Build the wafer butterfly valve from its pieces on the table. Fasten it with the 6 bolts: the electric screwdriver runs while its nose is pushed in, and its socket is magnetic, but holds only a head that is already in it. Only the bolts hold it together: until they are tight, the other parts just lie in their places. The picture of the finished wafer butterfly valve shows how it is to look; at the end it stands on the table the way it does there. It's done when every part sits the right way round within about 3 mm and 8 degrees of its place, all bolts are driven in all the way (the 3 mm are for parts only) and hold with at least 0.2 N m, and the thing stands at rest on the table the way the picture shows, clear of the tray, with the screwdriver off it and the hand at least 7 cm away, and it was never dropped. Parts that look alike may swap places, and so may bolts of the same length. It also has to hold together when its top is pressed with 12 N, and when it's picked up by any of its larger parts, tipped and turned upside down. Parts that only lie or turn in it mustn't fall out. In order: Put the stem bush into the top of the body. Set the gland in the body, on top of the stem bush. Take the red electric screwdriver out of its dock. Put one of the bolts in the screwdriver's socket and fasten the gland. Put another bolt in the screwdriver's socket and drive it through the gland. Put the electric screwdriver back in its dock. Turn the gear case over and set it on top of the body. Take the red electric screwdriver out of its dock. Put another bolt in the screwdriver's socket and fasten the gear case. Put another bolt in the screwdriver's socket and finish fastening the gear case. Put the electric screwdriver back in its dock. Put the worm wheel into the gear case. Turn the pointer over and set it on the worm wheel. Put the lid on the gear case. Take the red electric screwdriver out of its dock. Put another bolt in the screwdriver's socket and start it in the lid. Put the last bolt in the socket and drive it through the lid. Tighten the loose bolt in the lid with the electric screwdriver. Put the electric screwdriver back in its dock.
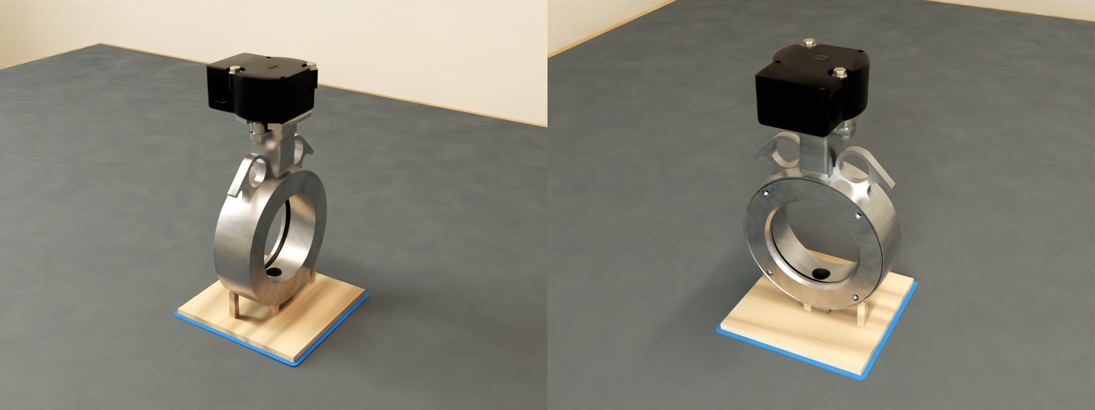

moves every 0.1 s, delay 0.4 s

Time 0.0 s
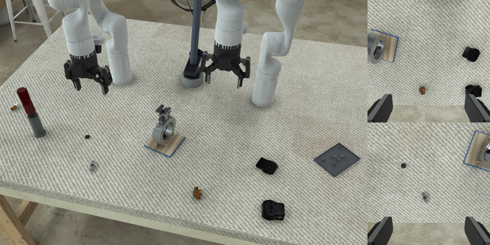C544 R429672464500600501597500478085e403578538 L532660458500600500597500477085e589571512

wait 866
R499500501500501500500
R498500501500502500500
R491500505500506500500
R483500509500512500500
R474500514500519500500
R468499517500524500500
R463499518500526500500
R463500519500527500500
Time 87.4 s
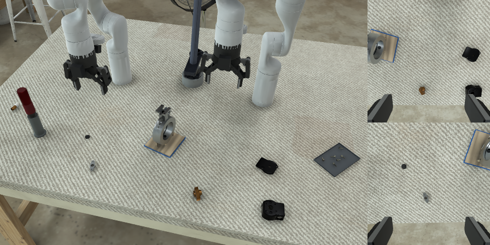C544 R426672466500600501596500471085e403577541 L532660458500600500597500477085e589571512

R463500519500527500500
R463500519500527500460
R463499519500527500460
R464500520500527499460
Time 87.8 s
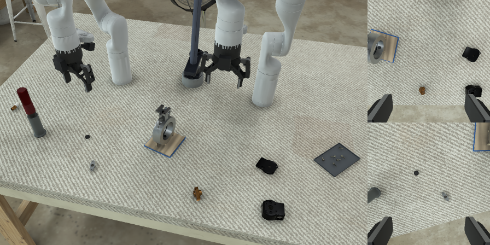C544 R412672473500600501580500440085e405573550 L532660458500600500597500477085e589571512

R464500519500526500460
R463501519501526500472
R463500518501527500500
R462500519500527500500
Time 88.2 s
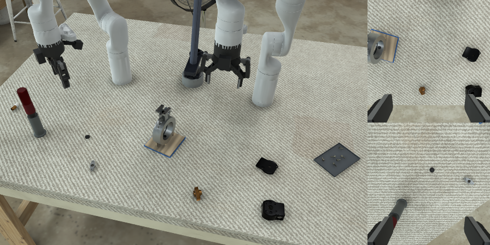C544 R396672480500600500549500413065e406572558 L532660458500600500597500477085e589571512

R464500519500527500500
R463500519500527501500
R464502518500527500500
R464502518500527500500
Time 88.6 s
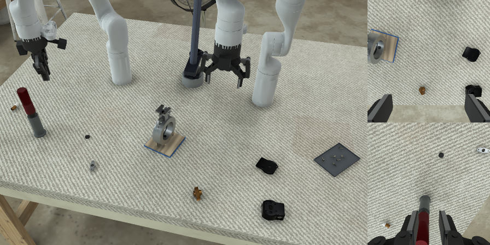C544 R380672488501600501511500401026e406571560 L532660458500600500597500477085e589571512

R466509518501528500500
R468517517501529501500
R471525516500528501500
R474528514500527501500
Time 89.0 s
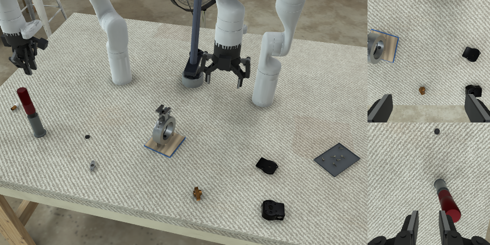C544 R364672497501600500471500404026e404572561 L532660458500600500597500477085e589571512

R476530512500527500500
R477532512500527500500
R477531512500527501500
R478531512500527501500
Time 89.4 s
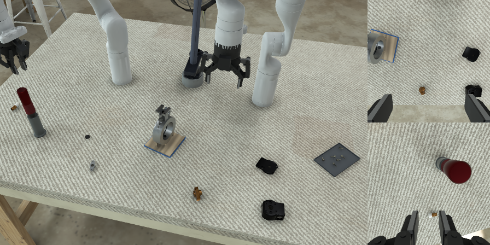C544 R350680504501600500434501425026e398573559 L532660458500600499597500477085e589571512

R477531512500526501500
R477531512500526501500
R477532512500527501500
R477532512500527501500
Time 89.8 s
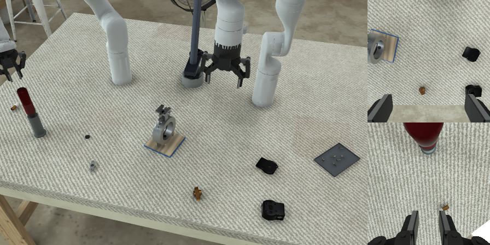C544 R340694509501600500410501457026e390577555 L532660458500600499597500477085e589571512

R477532512500527501500
R477531512500526501500
R479531510500524501500
R482530509500520501500
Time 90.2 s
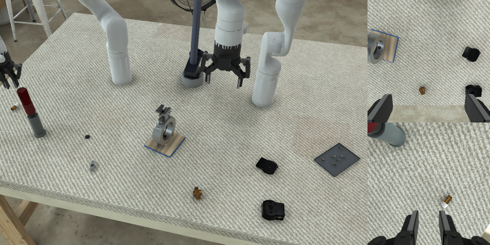C544 R330708515501600500400501496026e381582550 L532660458500600499597500477085e589571512

R488526506500514500500
R493520503500508500500
R496513501500503501500
R499506501
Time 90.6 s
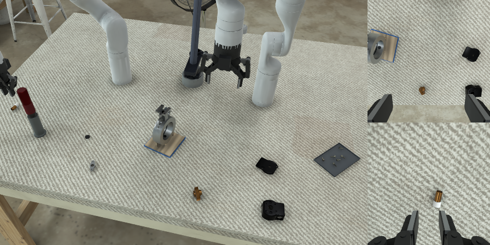C544 R321721520501600500406501533026e372590545 L532660458500600499597500477085e589571512

R500502500
hold
hold
hold
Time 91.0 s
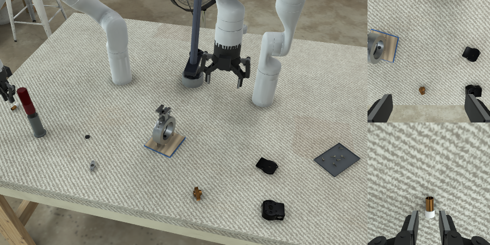C544 R318729521501600500410500543026e368593543 L532660458500600499597500477085e589571512

hold
hold
hold
hold
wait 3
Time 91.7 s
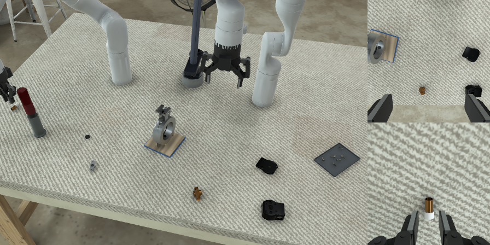C544 R318729521500600500410500543026e368593543 L532660458500600500597500477085e589571512

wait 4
R500501500
R500503500
R500507501
R501513501500499500500
R500517501
R500517501500499500500
R499514501
R500512500
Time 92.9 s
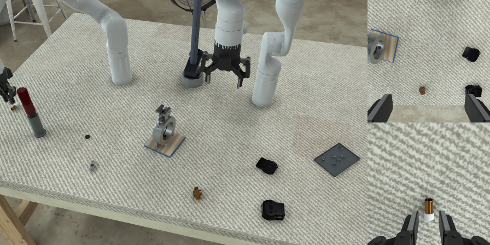C544 R318731522500600500410500543026e367594542 L532660458500600500597500477085e589571512

R500509500
R500505500
R500501500
hold
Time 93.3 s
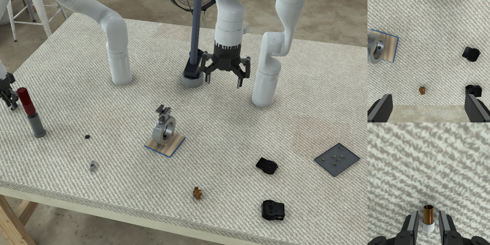C544 R318738522500600500409500542026e364598541 L532660458500600500597500477085e589571512

R500500500
hold
hold
hold
hold
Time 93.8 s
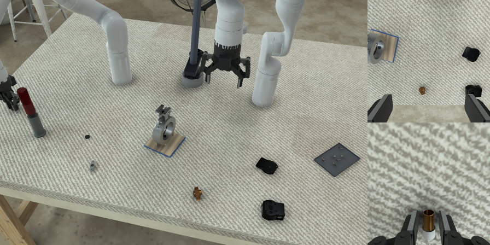C544 R318740522500600500409500542026e363598541 L532660458500600500597500477085e589571512

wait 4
R500500500500500500489
hold
hold
hold
R500500500500500500492
hold
hold
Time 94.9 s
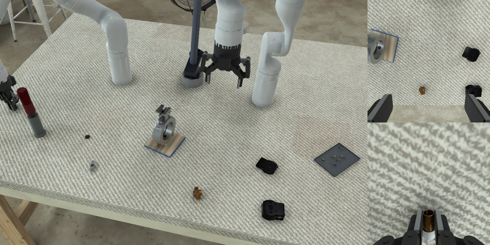C544 R318740522500600500409500542015e363598541 L532660458500600500597500477085e589571512

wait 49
L499500500
R500499500 L498501499501499501500
R500495500 L494503497502495503500
R500490500 L488506493504489505500
R500485500 L481508490507485507500
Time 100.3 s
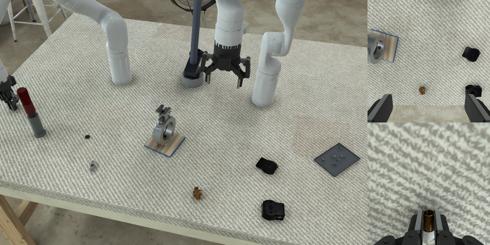C544 R318740522500600500409500542013e363598541 L532660458500600500597500477085e589571512

R502481499500501499500 L477510488509481509460
R507475496499503499500 L474511486510479510460
R516470492499506498500 L473512485511478510460
R525468488498509496500 L473513485513478509460
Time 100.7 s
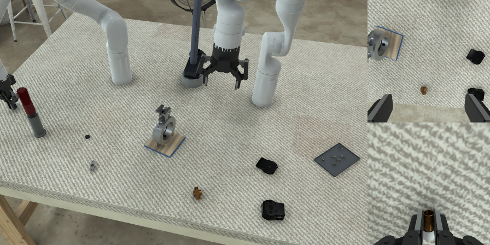C544 R318737522500600500409500542013e365596542 L528661456494600504599506488085e588572506

R531466484498511495500 L472512485514479509469
R535467483498513494500 L473512486514480508500
R537467481498513494500 L474510486514481507500
R535468483498513494500 L473510486514481507500
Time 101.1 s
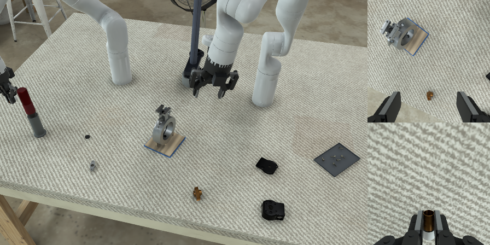C544 R323726519502600499412503547013e373589544 L517666450478597515596518521047e587577494

R532469483498512494500 L473511486516481507500
R532469484498512493500 L473512486518481506500
R534467483498513493500 L474512485518482505500
R536466482499513493500 L474512488517485505500
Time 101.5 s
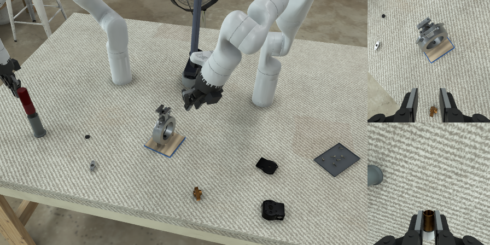C544 R338712512509599494423510563013e385581546 L506671443462589526583520552028e585584481

R536467482499513493500 L476513492514487504500
R537471482499513492500 L480514497510491503500
R539477481499513492500 L485512502505495502500
R543486480500513492500 L491510503
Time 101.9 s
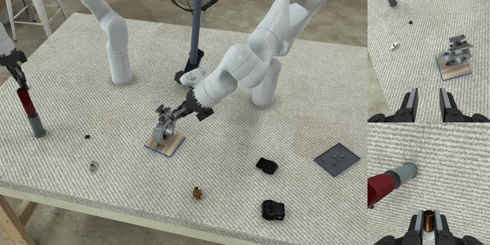C544 R352698505516598489438519576013e396576550 L494676437448578535564508576028e583594468

R544493478500513493500 L495505503
R545499477500512493500 L498502501500500500500
R543499478500511493500
R544499479501511492500
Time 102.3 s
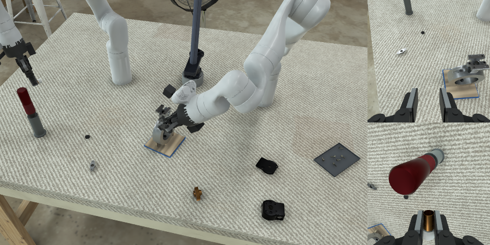C544 R369686498524596484456525586013e405573553 L487681436441571539555500584028e581599463

R544499478501512492500
R546500477501512492500
R547500476500512492500
R548499476501512492500
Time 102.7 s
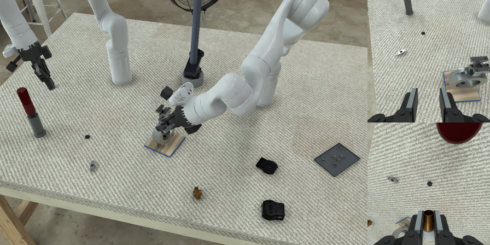C544 R388685488530593480475528593013e410572553 L486682437441571539555500584028e581599463

R547499477502512492500
R545499478501511492500
R543501479501511492500
R542503479502511491500
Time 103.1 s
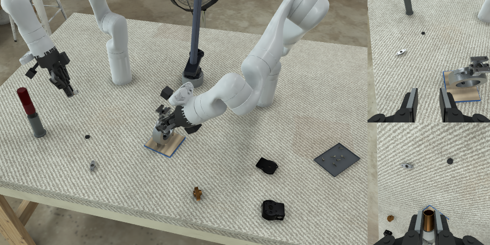C544 R408685478538589476495528596013e414571552 L486682437441571539555500584028e581599463

R544505478502511491500
R546507478502511491500
R546508478502511491500
R546509477503511491500
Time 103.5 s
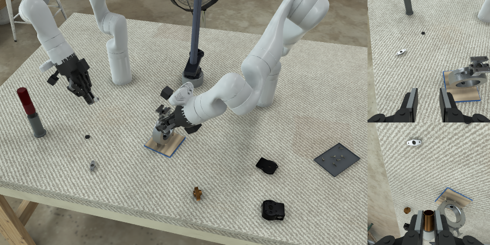C544 R428685469543585472515524596013e416572549 L486682437441571539555500584028e581599463

R545508477503511490500
R544508478503510490500e500507480
R541507479502510491500
R537506481502508492500
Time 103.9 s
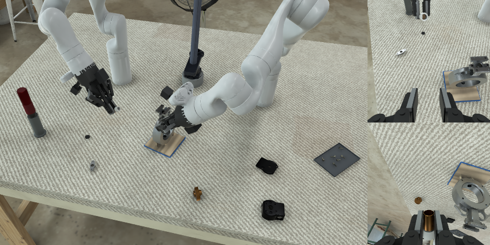C544 R448688459550581468533517593013e418574542 L486682437441571539555500584028e581599463

R532506484502507493500
R522505489502505495500
R512503494501503498500
R503500496
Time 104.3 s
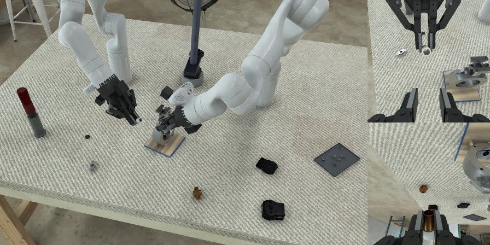C544 R466692450556575464548506588013e419577533 L486682437441571539555500584028e581599463

R501500499499500499500
hold
R499501500500500500500
hold
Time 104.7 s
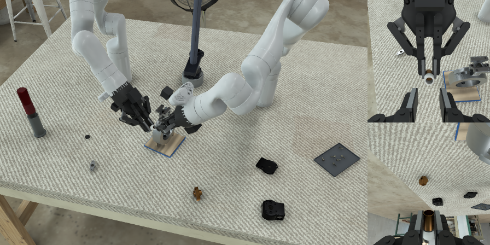C544 R475693446557573463554501584013e420579529 L486682437441571539555500584028e581599463

hold
hold
hold
hold
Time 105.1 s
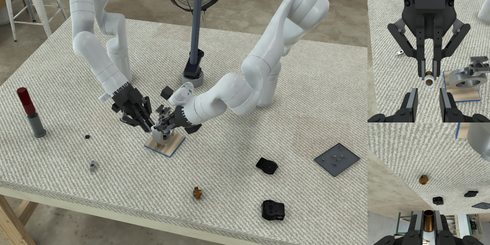C544 R475693446558572462554501584013e420579529 L486682437441571539555500584028e581599463

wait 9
L498502500
L497504502
L494508505500499501500
L492510506
L491511506501499501500
L491510505501499501500
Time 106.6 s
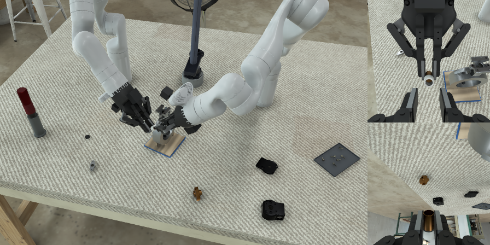C544 R475693446558572462553501584013e420579529 L485683437441571539555500584028e581600463

L493508504
L495504502
L498503502
L500502501
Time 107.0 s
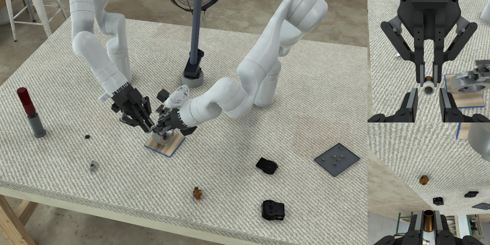C544 R475693446558572462553501584013e420579529 L481688440439570539554500584028e580601462

hold
hold
hold
hold
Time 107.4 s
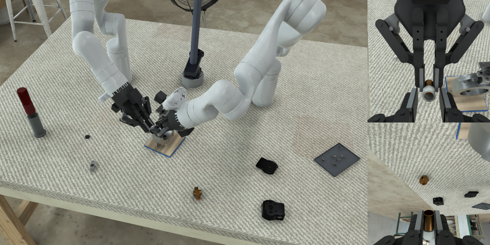C544 R475693446558572462553501584013e420579529 L480689440439569539553500585028e579601461

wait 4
L500500500500500500491
hold
hold
hold
L500500500500500500490
hold
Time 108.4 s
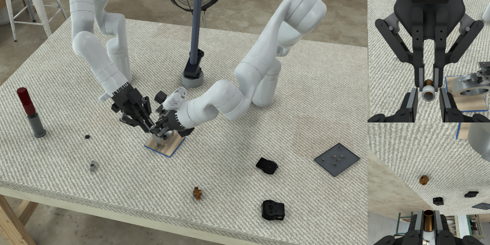C544 R475693446558572462553501584013e420579529 L480689440439569538553500585026e580601461

hold
hold
hold
hold
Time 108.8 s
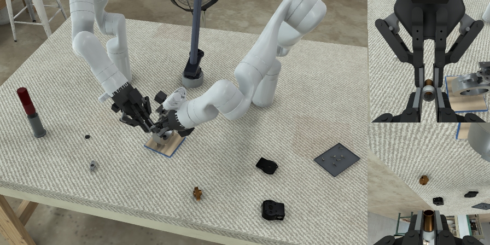C544 R475693446558572462553501585013e420579529 L480689440439569538553500585016e580601461

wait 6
R500500500500500500515
R500500500500500500513
hold
hold
hold
hold
hold
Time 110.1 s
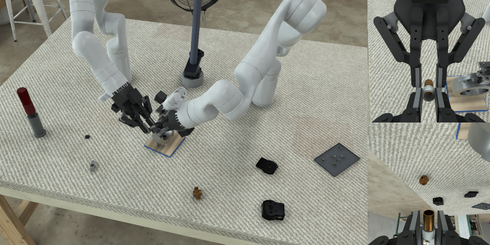C544 R475693446558572462553501585025e420579529 L480689440439569538553500585016e580601461

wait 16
R500499500
hold
R498497501 L501499499
R495495503 L504496498
R491492505500500501500 L507492498499500498500
R487493506500499502500 L509489502497500495500
R482497505500497505500 L508489513494500490500
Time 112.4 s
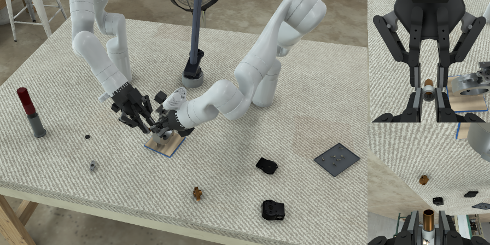C544 R475693446558572462553501585026e420579529 L480689440439569538553500585016e580601461

R472508502501495510500 L504493526491499484500
R467518500502492514531 L500496535488499481500
R464526498503490516500 L499498538487499479500
R464528497503488517500 L500498537487499479500
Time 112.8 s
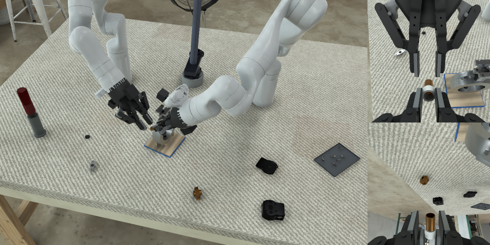C544 R470690448557574463552503585026e420577534 L483686441443573536553500585016e579595467

R465528496504488517500 L500498537488499480500
R465528496504489517500 L500498536488499480500
R464530496505488517500 L499501534488499481500
R460532497506486518500 L498504532489500482500
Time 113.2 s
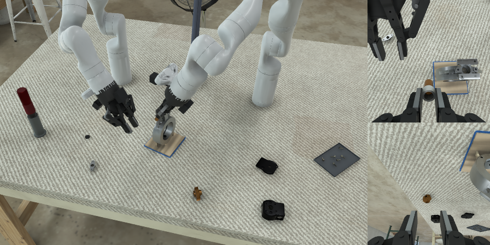C544 R456698448545585471540510591051e422579528 L484684455465591522552499586016e568583488

R458533497507485518500 L499509523491500486500
R459533496507485518500 L499513513495500492500
R464532496507487516500 L500512505
R471530497506489513500 L500506502
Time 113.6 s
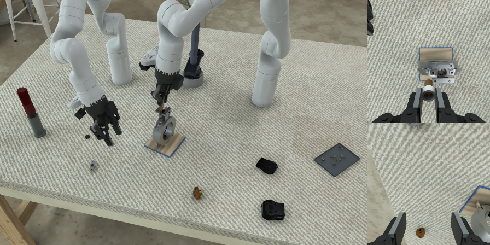C544 R440710447527595483521512597057e425585518 L484684470490599506550500587016e556580502

R480526498504493509500 L499501501
R489521499503496505500
R496514499501498503500
R498508500
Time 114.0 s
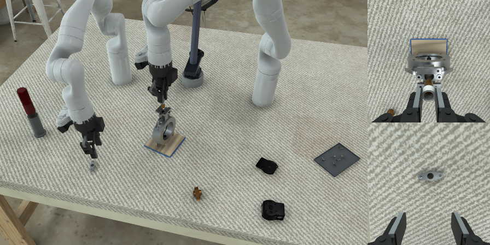C544 R423723445506600496499504600057e429594505 L483688475501600500550500587016e551581504

hold
R500501501
hold
hold
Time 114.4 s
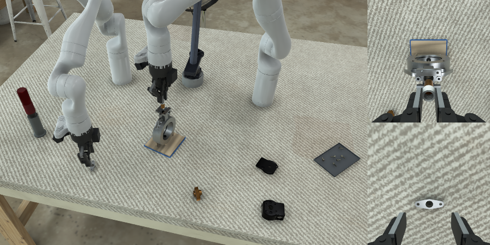C544 R419731445500600500493500600057e430598501 L483688475501600500550500587016e551581503

hold
hold
hold
hold
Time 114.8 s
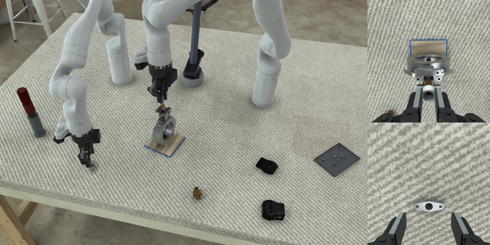C544 R419732445499600499493501600057e430598501 L483688475501600500550500587016e551581503

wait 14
L500501500
L500503499
L501506499
L501511499
L501514499
L501514500
L500510500499499500500
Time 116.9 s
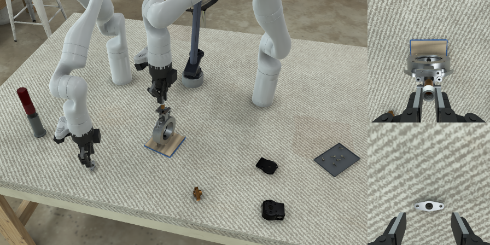C544 R419732445499600499493501600057e430598501 L483689475501600500550500587016e551581503

L500506500
hold
hold
L500500500
